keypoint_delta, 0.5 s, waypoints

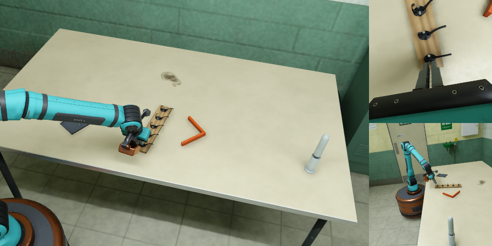R -128 1141 1021, 12 94 33, 94 0 -34, 6. Base. Camera 1199, 4 71 71, 100 -5 0

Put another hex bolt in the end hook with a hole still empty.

R500516500495501502504501499 B500500500
